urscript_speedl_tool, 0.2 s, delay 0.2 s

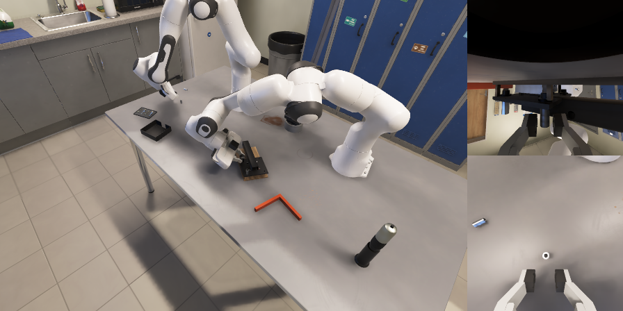R -340 770 1334, 58 77 27, 41 1 -91, 24. L 46 789 807, 83 50 -26, 30 0 96, 19. Camera 841, 1 69 72, 100 -2 0

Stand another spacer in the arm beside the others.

speedl(in_tool([-0.001, 0.002, -0.001, 0.00, 0.00, 0.00]), a=5) # right
rq_move(179) # right
speedl(in_tool([-0.130, -0.046, -0.011, -0.02, 0.14, 0.00]), a=5) # left
rq_move(195) # left
